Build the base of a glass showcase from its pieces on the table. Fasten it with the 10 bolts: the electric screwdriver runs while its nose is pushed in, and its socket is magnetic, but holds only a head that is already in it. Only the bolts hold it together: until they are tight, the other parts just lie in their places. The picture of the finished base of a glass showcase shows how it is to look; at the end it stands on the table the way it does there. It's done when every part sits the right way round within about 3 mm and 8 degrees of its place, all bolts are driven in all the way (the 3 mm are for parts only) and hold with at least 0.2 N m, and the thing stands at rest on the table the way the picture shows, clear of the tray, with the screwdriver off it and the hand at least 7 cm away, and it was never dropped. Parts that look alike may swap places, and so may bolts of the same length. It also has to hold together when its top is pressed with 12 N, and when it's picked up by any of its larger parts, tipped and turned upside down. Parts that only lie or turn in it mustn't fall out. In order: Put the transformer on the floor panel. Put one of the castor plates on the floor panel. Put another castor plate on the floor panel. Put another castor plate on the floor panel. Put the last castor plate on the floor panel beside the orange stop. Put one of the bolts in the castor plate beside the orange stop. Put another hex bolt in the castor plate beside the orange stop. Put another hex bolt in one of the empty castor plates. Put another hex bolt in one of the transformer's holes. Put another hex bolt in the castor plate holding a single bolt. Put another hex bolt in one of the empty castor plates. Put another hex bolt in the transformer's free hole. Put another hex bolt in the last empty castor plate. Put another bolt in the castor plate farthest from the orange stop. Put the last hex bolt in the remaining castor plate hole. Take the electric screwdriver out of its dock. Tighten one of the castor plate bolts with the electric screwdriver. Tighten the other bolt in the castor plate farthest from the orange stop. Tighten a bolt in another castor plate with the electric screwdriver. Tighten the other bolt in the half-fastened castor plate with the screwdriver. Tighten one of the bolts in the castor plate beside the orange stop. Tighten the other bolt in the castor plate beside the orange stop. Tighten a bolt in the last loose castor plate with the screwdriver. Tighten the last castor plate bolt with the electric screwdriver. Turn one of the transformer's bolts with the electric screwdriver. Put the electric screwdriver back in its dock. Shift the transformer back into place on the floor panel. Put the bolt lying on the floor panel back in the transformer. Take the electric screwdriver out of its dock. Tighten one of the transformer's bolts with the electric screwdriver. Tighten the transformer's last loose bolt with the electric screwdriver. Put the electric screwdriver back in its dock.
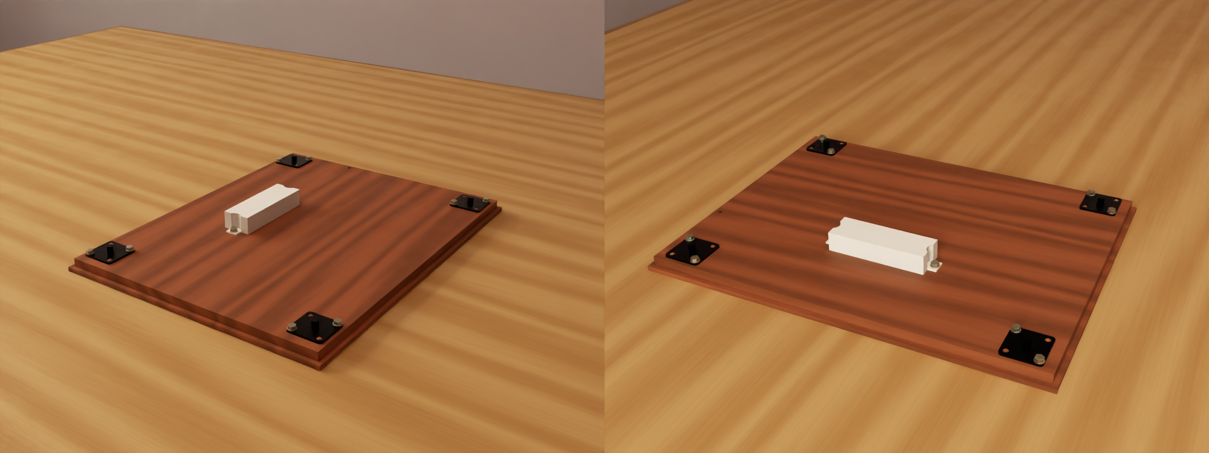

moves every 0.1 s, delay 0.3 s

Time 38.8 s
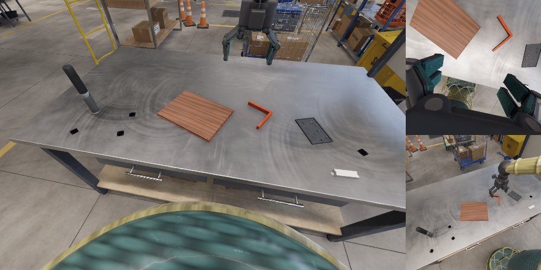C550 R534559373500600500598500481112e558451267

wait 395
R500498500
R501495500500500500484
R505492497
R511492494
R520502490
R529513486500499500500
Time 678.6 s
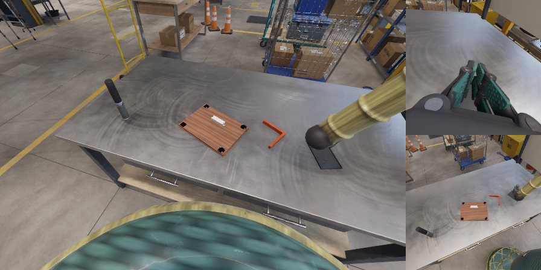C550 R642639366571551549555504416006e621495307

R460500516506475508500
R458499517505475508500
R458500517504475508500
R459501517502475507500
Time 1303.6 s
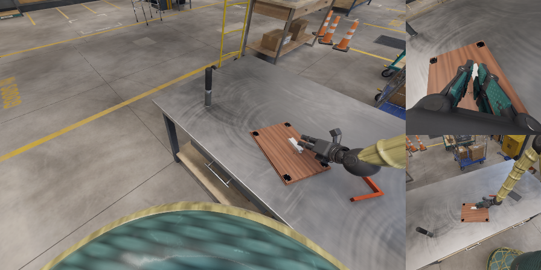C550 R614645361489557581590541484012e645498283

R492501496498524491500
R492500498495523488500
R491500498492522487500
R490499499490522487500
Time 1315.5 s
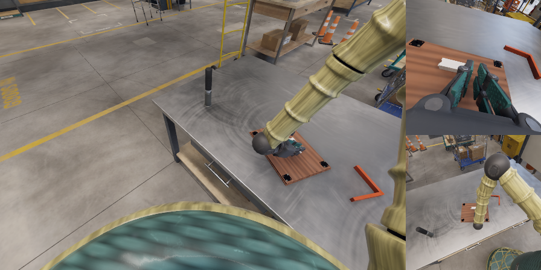C550 R606651356583550524528500404012e594508331

R503506503
R503507502
R501506501
R500504501
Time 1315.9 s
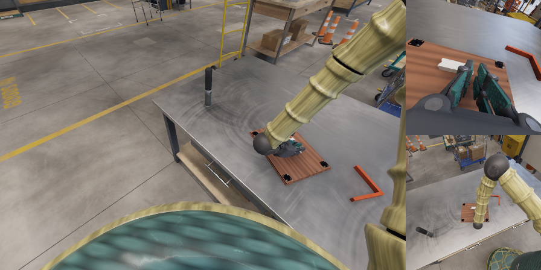C550 R607653357583550525529500404012e595509332

R500502500
hold
hold
R499500500
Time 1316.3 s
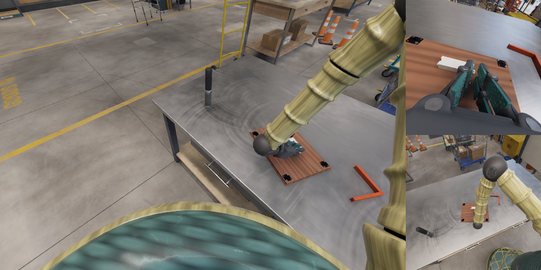C550 R608655358583550525529500404012e595512333

Re504501499
hold
hold
hold
hold
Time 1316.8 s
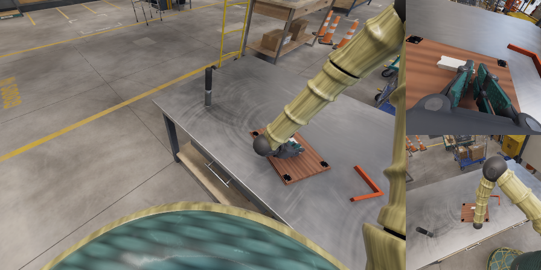C550 R608655358583550525529500404012e596512333

hold
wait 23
R500500500500500500488
hold
hold
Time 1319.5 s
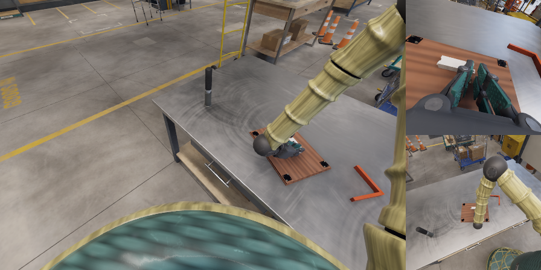C550 R608655358583550525529500404012e596512333

hold
hold
hold
hold
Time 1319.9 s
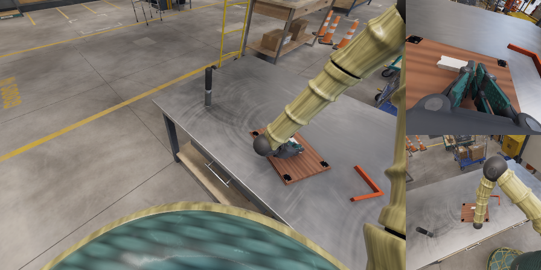C550 R608655358583550525529500404006e596512333

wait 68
R500498500
R499496500
R500492500
R500484500500501501500
R501479500499504503500
R503480500498508506500
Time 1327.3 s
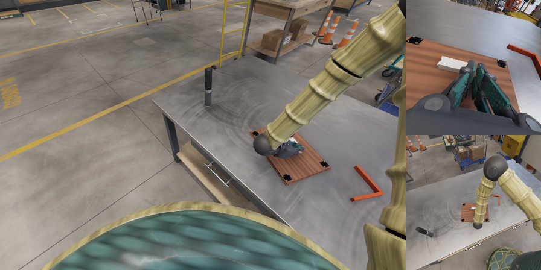C550 R608654358583550525529500404006e596511332

R505486501498513509500
R506492502498518513500
R507497501499522516500
R509498501500525518500
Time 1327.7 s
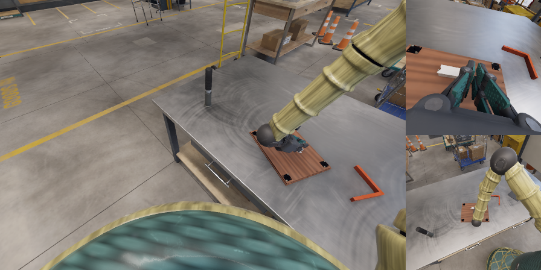C550 R609646358581556517521500402006e600504326

R509499500502526519500
R508500499504526519500
R507500498505525519500
R508500497507525518500
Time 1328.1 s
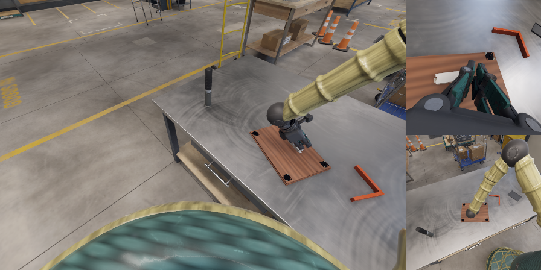C550 R612645358567574492487500401006e616502316

R507501496509525517500
R506502495510526516500
R506502494512526515500
R505502494513525514500
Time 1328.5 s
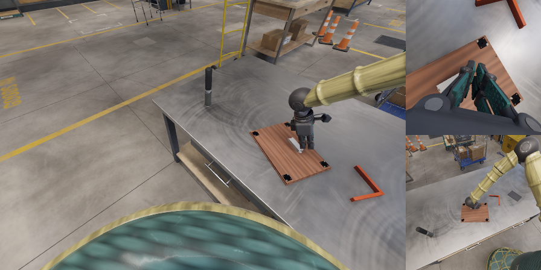C550 R615645357538590479451500413006e637506302

R504504493514525512500
R503507494515524510500
R501511495514521508500
R500514496511517506500
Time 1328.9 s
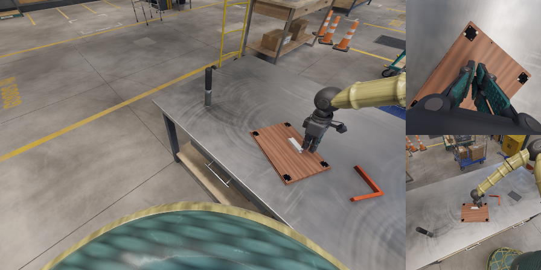C550 R617646355510599487422500438006e655512284

R500514497508512504500
R500510498505507502500
R500504499
R499501500
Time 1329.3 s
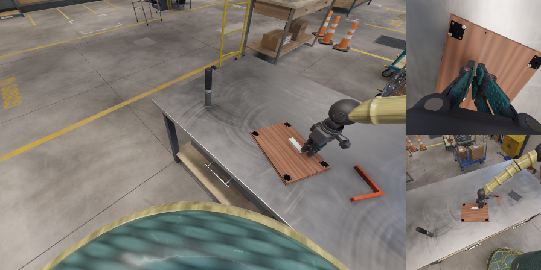C550 R618651353498600504407499463006e665517271

hold
hold
hold
hold
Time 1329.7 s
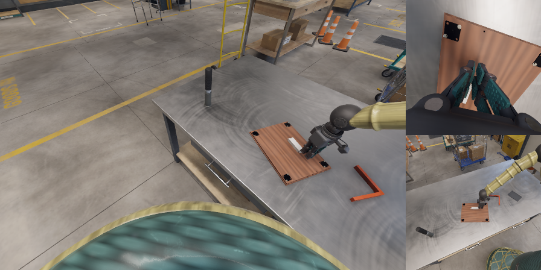C550 R618653353497600507406499467006e666518269

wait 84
R500501501
R500503502
R500505502
R501506502
R500506501501500500500
R499504501
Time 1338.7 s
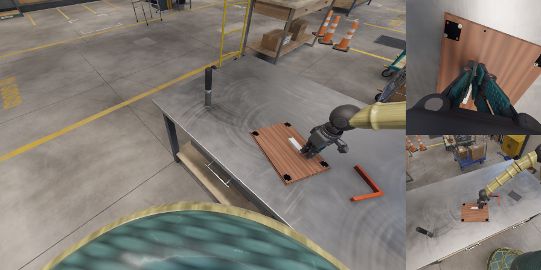C550 R618654353497600507406499467006e666519270

hold
R499500501
R499501501
R499502500
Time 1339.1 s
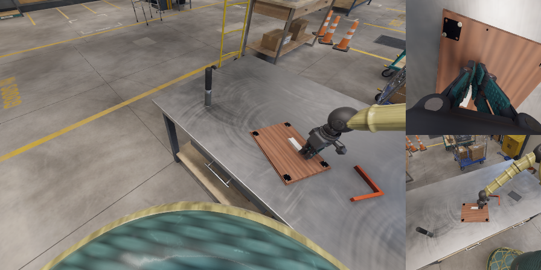C550 R618657354497600508406500467006e666520271

R499503500
R499503500
hold
hold
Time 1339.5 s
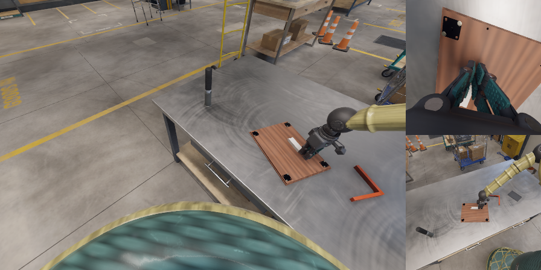C550 R618657354497600508406500467006e666520272

hold
hold
hold
hold
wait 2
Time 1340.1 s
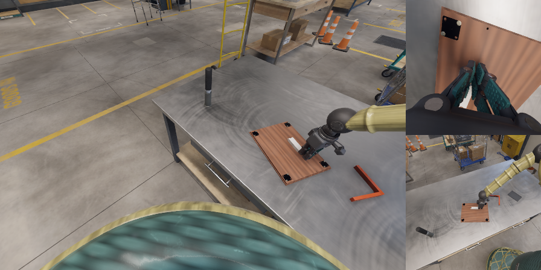C550 R618658354497600508406500467006e666520272

hold
hold
hold
hold
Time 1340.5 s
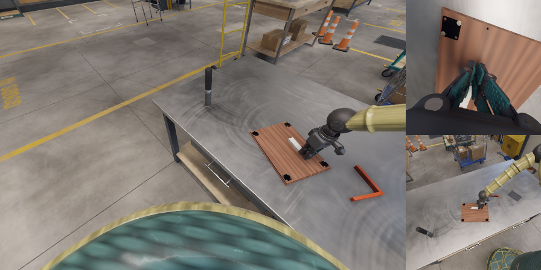C550 R618658354497600508406500467006e666520272

hold
hold
hold
hold
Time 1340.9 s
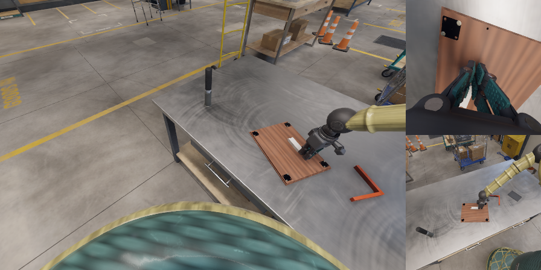C550 R618658354497600508406500467006e666520272

hold
hold
hold
hold
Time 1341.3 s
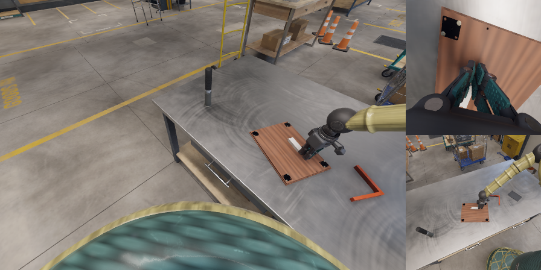C550 R618658354497600508406500467006e666520272

hold
hold
hold
hold
hold
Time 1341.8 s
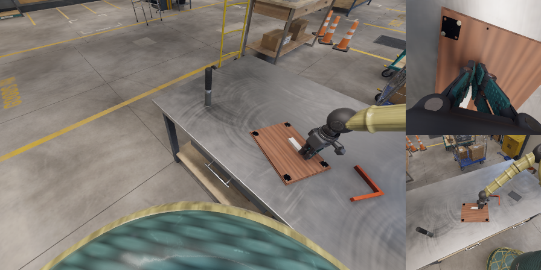C550 R618658354497600508406500467006e666520272

hold
hold
hold
hold
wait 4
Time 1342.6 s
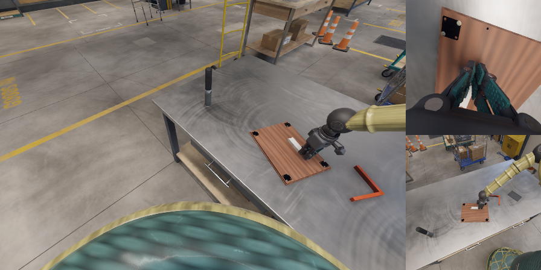C550 R618658354497600508406500467006e666520272

hold
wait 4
R500502500
R500502501
hold
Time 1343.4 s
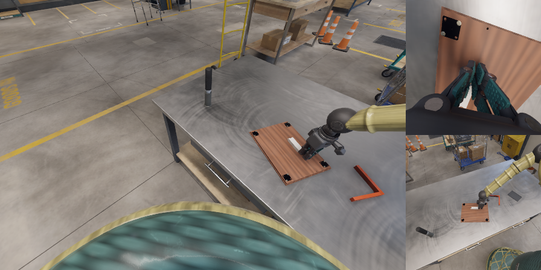C550 R618658354497600508406500467006e666520272

R500502501
R500502501
hold
hold
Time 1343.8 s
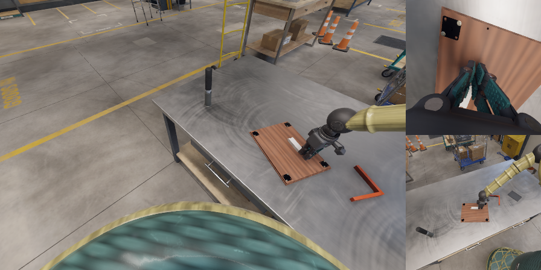C550 R618658354497600508406500467006e666520272

hold
hold
hold
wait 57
R499500501500500500509
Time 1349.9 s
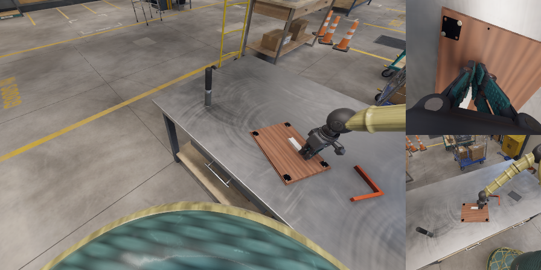C550 R618658354497600508406500467006e666520272

hold
hold
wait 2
R500501500
hold
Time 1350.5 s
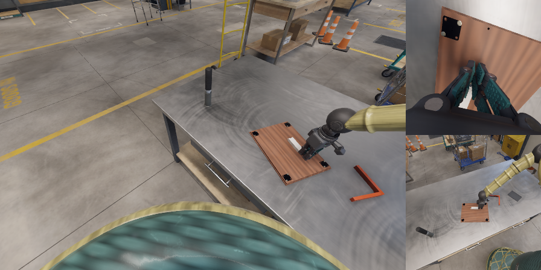C550 R618658354497600507406500467007e666520273

R500501500
hold
R500500499
hold
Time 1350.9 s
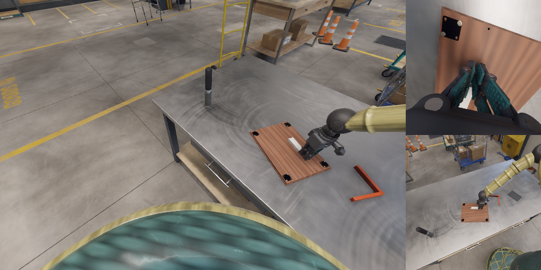C550 R618658354497600508406500467007e666521272

R500500500
R500500500500500500514
R500500500500500500506
hold
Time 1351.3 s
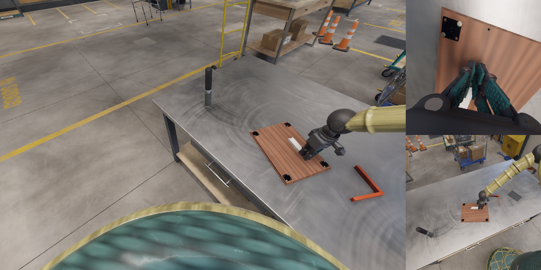C550 R619658354497600508406500467007e666521272

hold
hold
hold
hold
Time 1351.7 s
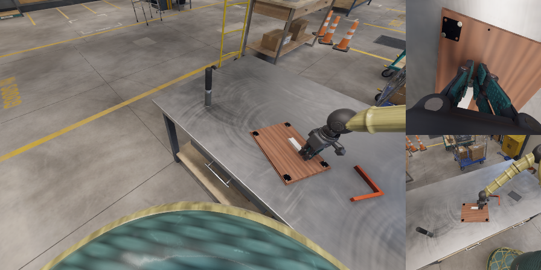C550 R619658354497600508406499467013e666521272

hold
hold
hold
hold
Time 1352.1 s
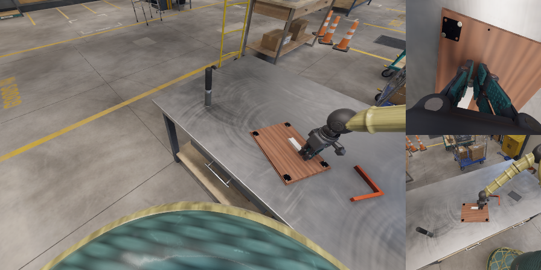C550 R619658354497600508406500467013e666521272

hold
hold
hold
hold
hold
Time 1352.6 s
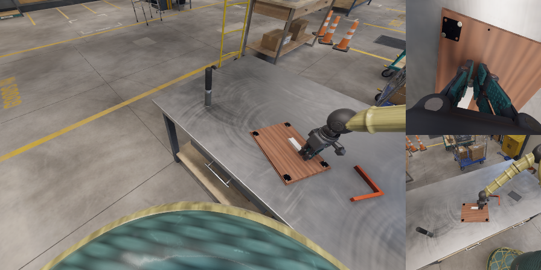C550 R619658354497600508406500467013e666521272

hold
hold
hold
hold
hold
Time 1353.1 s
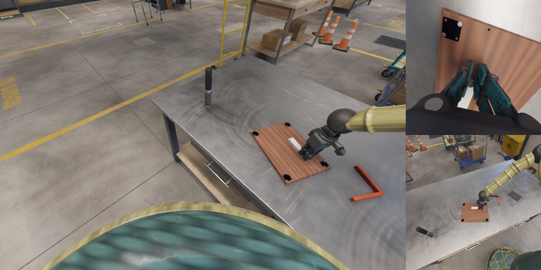C550 R619658354497600508406500467013e666521272

hold
hold
hold
hold
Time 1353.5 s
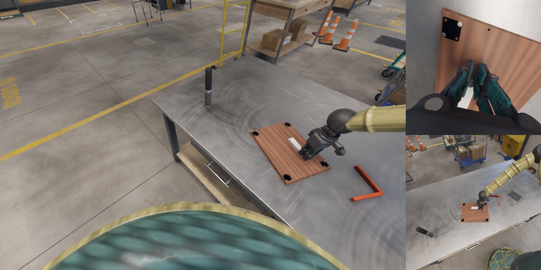C550 R619658354497600508406500467013e666521272

hold
hold
hold
hold
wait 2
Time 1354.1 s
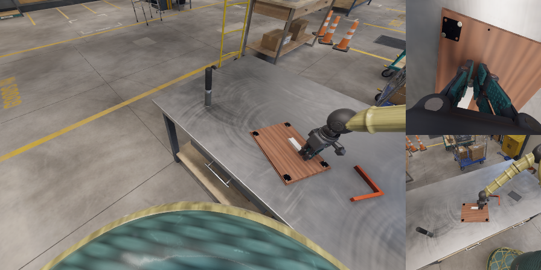C550 R619658354497600508406500467013e666521272

hold
hold
hold
hold
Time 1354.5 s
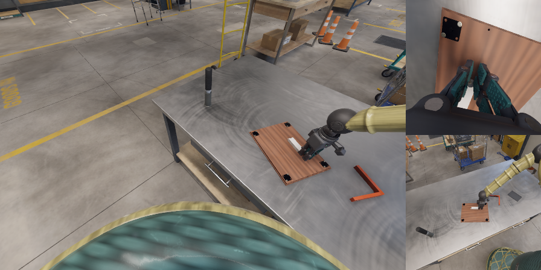C550 R619658354497600508406500467013e666521272

hold
hold
hold
hold
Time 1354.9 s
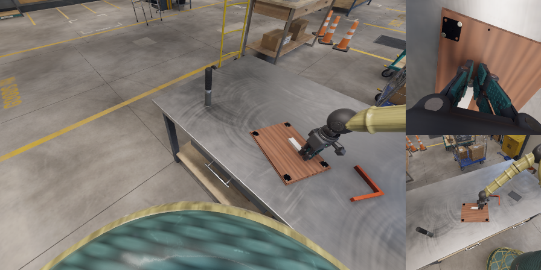C550 R619658354497600508406500467013e666521272

hold
hold
hold
hold
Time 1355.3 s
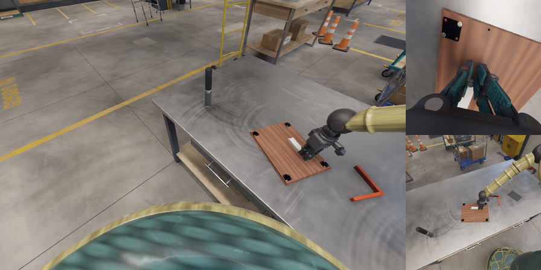C550 R619658354497600508406500467013e666521272

hold
hold
hold
hold
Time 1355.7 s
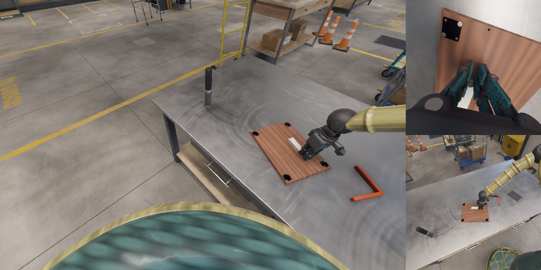C550 R619658354497600508406500467013e666521272

hold
hold
hold
hold
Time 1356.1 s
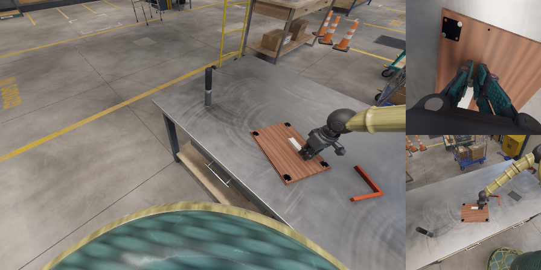C550 R619658354497600508406500467013e666521272

hold
hold
hold
hold
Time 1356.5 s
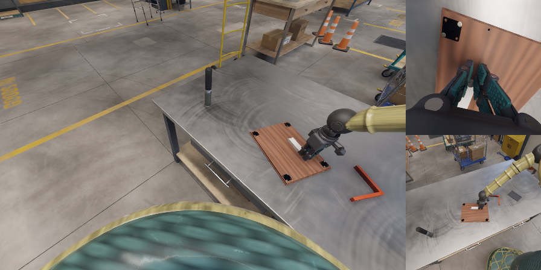C550 R619658354497600508406500467013e666521272

hold
hold
hold
hold
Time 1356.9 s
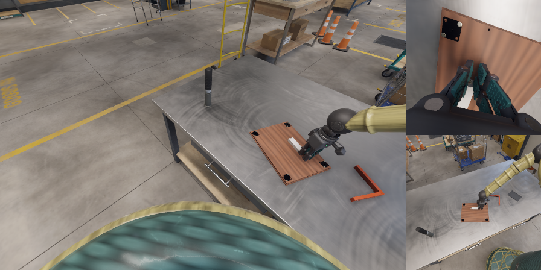C550 R619658354497600508406500467013e666521272

hold
hold
hold
hold
